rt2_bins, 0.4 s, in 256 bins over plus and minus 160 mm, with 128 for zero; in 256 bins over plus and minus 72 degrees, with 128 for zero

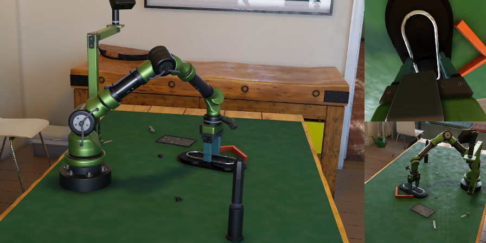R 400 259 790, 1 -1 -100, 32 95 -1, 69. Camera 495 -1532 1449, -11 95 -29, 99 12 3

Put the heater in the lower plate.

0 128 128 124 128 128 128 80
